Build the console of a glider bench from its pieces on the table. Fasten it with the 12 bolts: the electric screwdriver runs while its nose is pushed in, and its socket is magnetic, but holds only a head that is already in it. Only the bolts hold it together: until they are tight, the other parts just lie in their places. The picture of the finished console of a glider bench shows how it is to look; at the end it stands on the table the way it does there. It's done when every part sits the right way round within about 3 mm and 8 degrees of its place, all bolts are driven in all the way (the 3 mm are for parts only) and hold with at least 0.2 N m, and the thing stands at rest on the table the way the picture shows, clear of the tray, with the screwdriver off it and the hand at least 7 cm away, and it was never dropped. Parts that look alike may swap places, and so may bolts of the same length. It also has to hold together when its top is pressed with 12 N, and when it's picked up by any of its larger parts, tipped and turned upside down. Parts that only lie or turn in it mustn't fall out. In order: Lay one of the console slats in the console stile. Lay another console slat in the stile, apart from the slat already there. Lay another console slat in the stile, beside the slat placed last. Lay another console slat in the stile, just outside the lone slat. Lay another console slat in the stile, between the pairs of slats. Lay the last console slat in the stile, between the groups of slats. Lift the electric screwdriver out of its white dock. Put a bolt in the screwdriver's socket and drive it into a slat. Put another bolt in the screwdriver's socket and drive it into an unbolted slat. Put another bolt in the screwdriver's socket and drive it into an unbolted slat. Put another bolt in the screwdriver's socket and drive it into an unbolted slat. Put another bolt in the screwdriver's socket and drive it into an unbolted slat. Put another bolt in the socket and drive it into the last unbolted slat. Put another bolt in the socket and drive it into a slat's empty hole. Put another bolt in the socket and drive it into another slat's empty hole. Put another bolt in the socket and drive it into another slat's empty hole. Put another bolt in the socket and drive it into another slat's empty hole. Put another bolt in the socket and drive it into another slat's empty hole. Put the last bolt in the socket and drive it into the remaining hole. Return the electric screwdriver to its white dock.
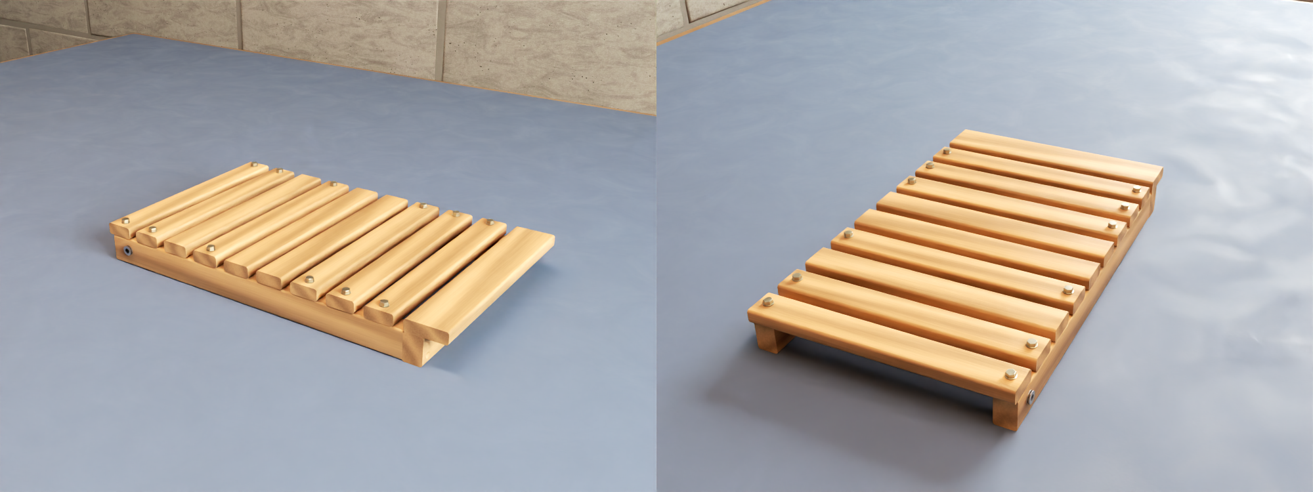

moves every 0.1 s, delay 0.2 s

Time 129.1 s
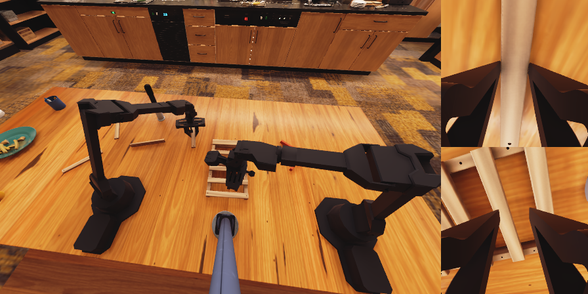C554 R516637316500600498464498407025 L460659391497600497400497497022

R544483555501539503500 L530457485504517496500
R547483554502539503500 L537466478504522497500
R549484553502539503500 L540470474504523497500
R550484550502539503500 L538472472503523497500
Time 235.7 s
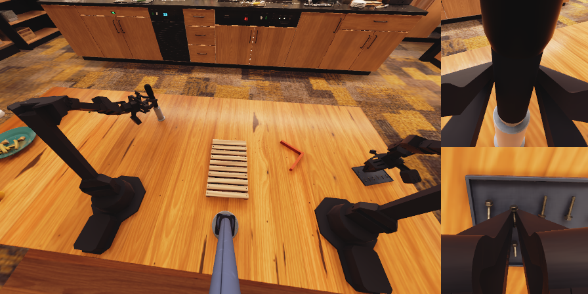C554 R674659334497600500598502520002 L409627434560529575576508436029

R502480503 L500471503505500500500
R501488502502500499500 L500457503506500500500
L500443503
L499429503507501500500
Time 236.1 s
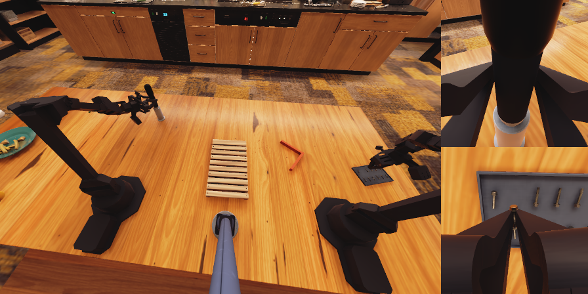C554 R673652334497600501598502520002 L409627434560529575576508436029

L499421501
L498416499
L499415498507500502500
L499418497
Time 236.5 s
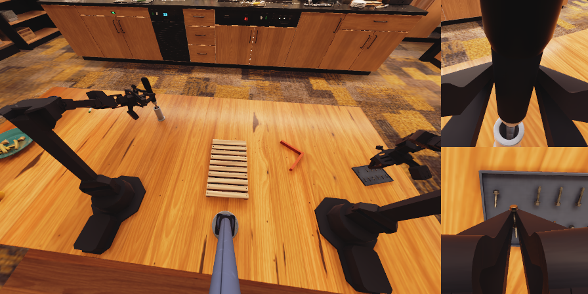C554 R673652334497600501598503520002 L409616434561529574576506435029

L500427497
L501437497506500502500
L501447497
L501454496
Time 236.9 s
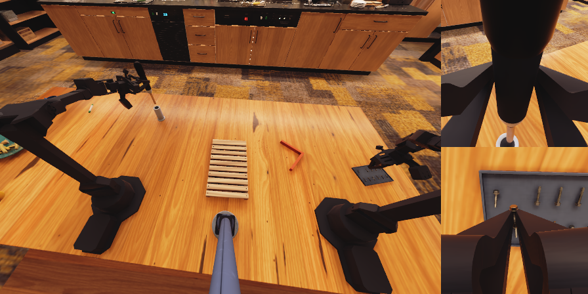C554 R673652334497600501598503520002 L409599434561529574576506435029

L502460495
L502464495507501501500
L501467496
L501471497
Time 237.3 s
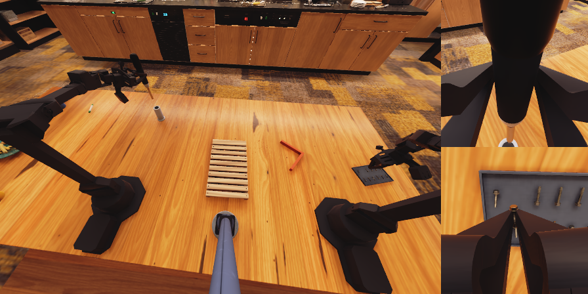C554 R673652334497600501598503520002 L408592434560530574576506435029

L501476498505500500500
L501481499504500499500
hold
L501481499
hold
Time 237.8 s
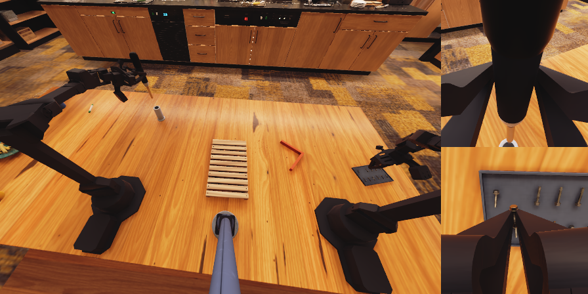C554 R673652334497600501598503520002 L408591434560530574576507435029

hold
hold
hold
hold
hold
hold
hold
hold
hold
hold
hold
hold
hold
hold
hold
hold
R503493503
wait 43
R503493503
R503487503 L502473498505500500500
R502479503 L505462497506501500500
R494473508504497500500 L516462498505504500500
R482471515507492503500 L532469499505507500500
R464475521509486507500 L549476497504511500500
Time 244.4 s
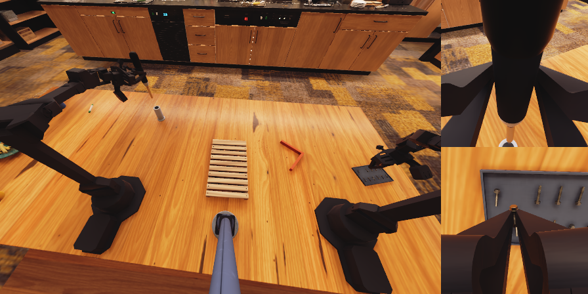C554 R673651334496600500598504520002 L408590434560531574576506435029

R449481525510482511500 L562481494504514499500
R438484525511479513500 L568483492503515499500
R430487523512477515500 L570481489503516499500
R428486521512476516500 L571479485503516499500
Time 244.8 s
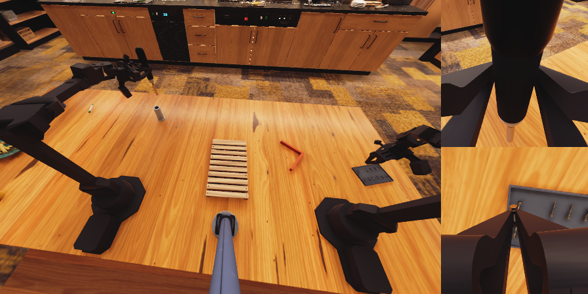C554 R664645339489599505594509532002 L420586433567530568570507429029

R428486519513476517500 L572478481503516499500
R428485517513477519500 L572478477503516499500
R428486514512477520500 L571478474503516499500
R426486510512477521500 L569480470503516499500
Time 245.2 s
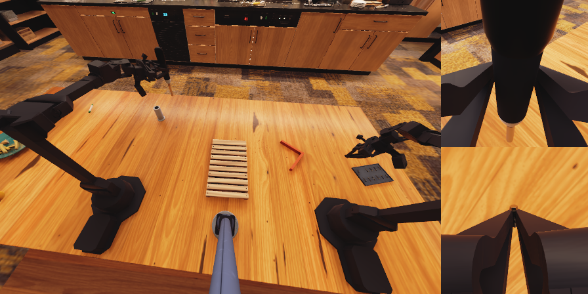C554 R642642345469595511579519558002 L442585429577531555556507418029

R424488505511477522500 L567481467503515499500
R424488501510477523500 L566481464504515498500
R424488498509478523500 L565481463504515498500
R425487496509479524500 L564481461503514498500
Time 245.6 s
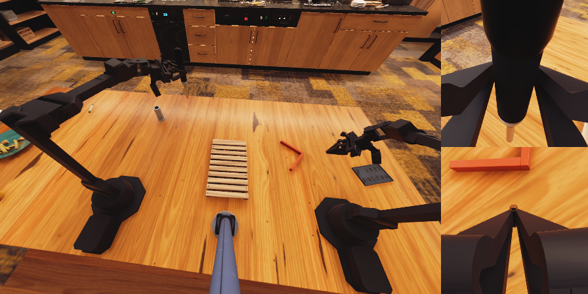C554 R620639349447584511556525579002 L464583420586531541541507409029

R426486495510480525500 L562480459503514498500
R426485492510481527500 L560480457503514498500
R426484490509482527500 L558480454503514497500
R426483488509484528500 L555481452503514497500
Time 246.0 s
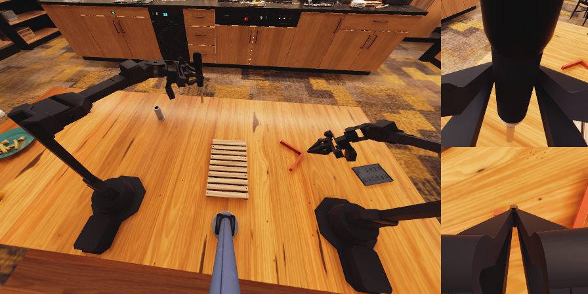C554 R596636348426567503527526593002 L484582408591532526526507404029

R427484485509486528500 L552481449503514497500
R429484482509488528500 L550481448503514497500
R431484479508490527500 L548481447502514497500
R433485476508493526500 L547482445502514497500
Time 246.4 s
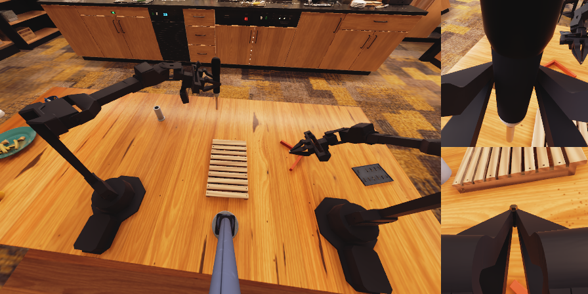C554 R573632345410543493501518598002 L502581393594531511510508401029

R434486474508496524500 L544482442502514497500
R439490473506499518500 L542482438502514497500
R446493474504500511500 L539482435502514497500
R460488484502501505500 L536482434502514496500
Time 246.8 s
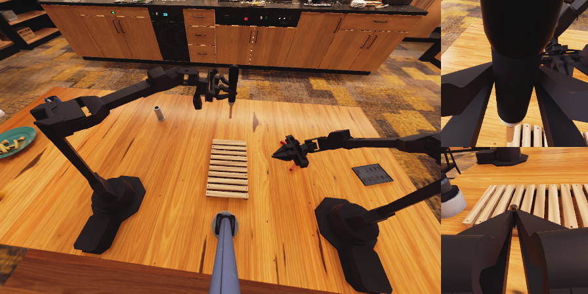C554 R551628337403518486487505599002 L517581376595531497494508400029

R475478497502501502500 L533482433502513496500
R488473507502501502500 L530483437501512496500
R494469512 L526484441501511496500
R497474509 L522485450501509496500
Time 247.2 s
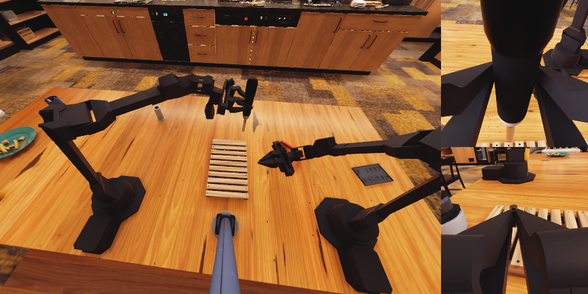C554 R537626330402510485485503599002 L528581355593532482478508403029

R498479507 L517485460501507496500
R499483506 L512485471501505496500
R499485505 L508486480501503496500
L505488488501502496500
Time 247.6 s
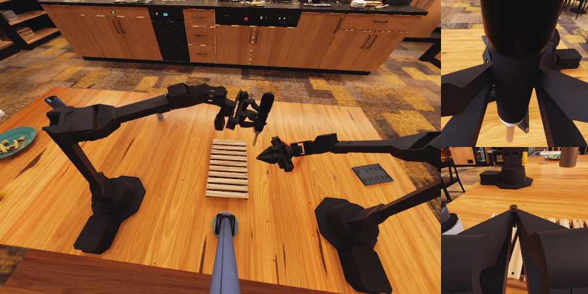C554 R535621332402509486486502599002 L536581337590532471467508406029

L503490492500501497500
R499489502
R499491502502501502500 L500488497
R499492501 L498483497500500496500
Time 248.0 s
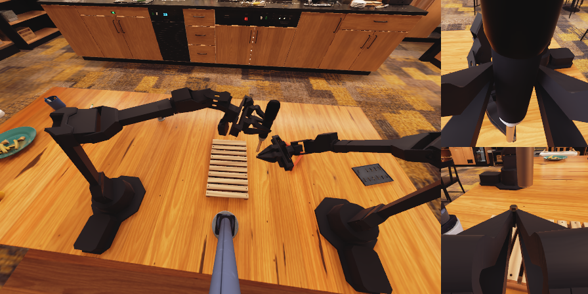C554 R535620333402509486486502599002 L538582332589532468464508407029

L497478497501500495500
L496476497
hold
hold
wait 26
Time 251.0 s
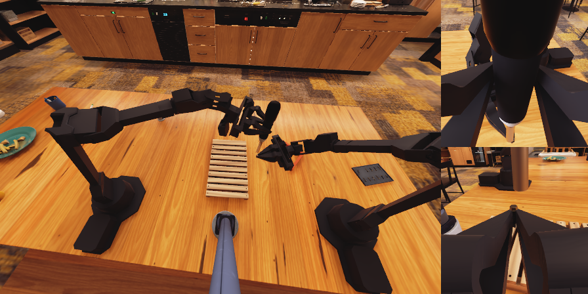C554 R535620333401509486486502599002 L538583332589532467463508407029

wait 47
R499492501502500501500
R499488503
R499484504503500501500
R499481506
R499480506
R499481506
R499482505504501503500 L496478497
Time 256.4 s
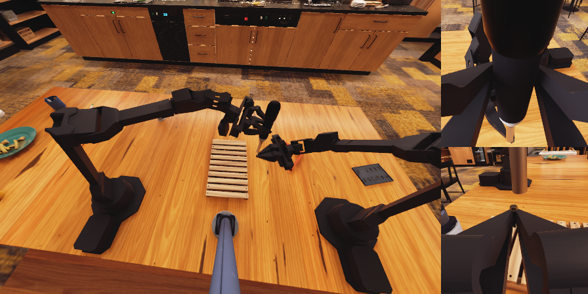C554 R535619334402510486486502599002 L538583332589532467463508407029

R499479504504501504500 L496481498501500496500
R499475503504501505500 L496486498501500497500
R498471503504500507500 L496490498501500499500
R498468504504500508500 L495494498
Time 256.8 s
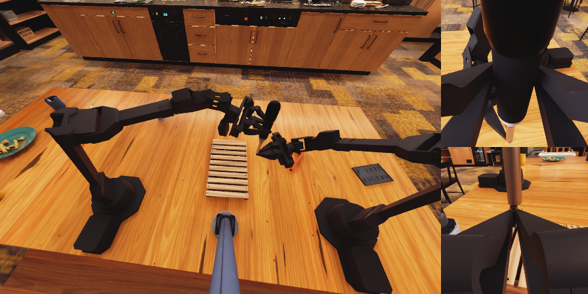C554 R535617334401510486486502599002 L538583332589532467463508407029

R497467504
R497468503 L496495498501501500500
hold
R498473502 L497493499
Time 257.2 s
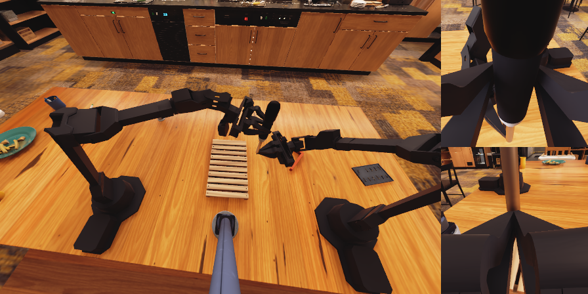C554 R535615335401508486486502599000 L538583331589532467463509408029

R499481501504501504500 L498489499501500498500
R500488501503501502500 L499485499501500497500
R501490500502501502500 L499485498501500496500
hold
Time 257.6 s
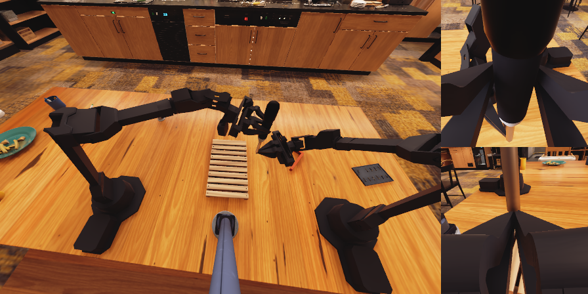C554 R534614335401508486486502599000 L538583331589532467463508407029

hold
hold
R500488499
hold
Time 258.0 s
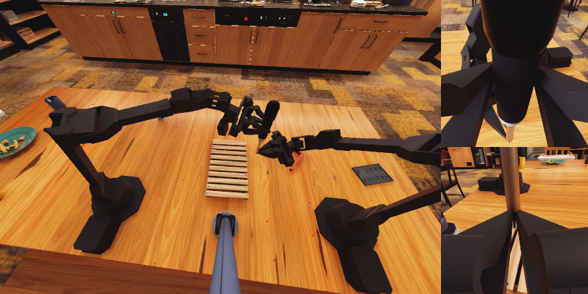C554 R535615335401508486486502599002 L538582332589532467463509408029

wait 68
R500488500502500502514
R500488500502500502512
hold
hold
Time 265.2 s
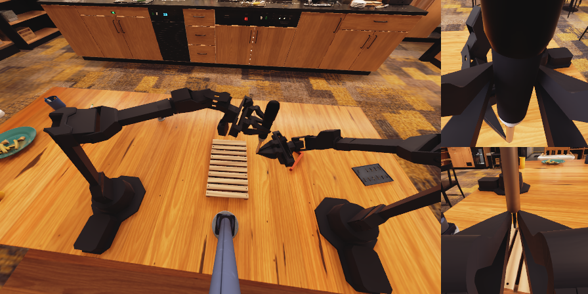C554 R535615335401508486486503599009 L538582331589532467463508408029

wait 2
L499485499
R506491501 L499478498
R515493501 L498468498501500496500
R526494503503500501500 L491462506501498495500
R536495505 L480463517501496494500
R544496512502501497500 L468471532501493493500
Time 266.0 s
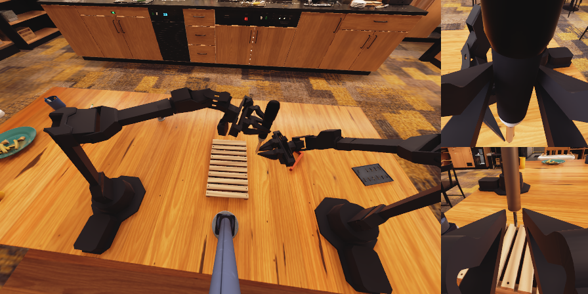C554 R536615335401508486486503599014 L538582332589532467463508407029

R551500520501503492500 L457478545501489493500
R557503526499505485500 L452488550501487493500
R560505529499508480500 L450497549500486494500
R562505529499510478500 L449502545500486494500
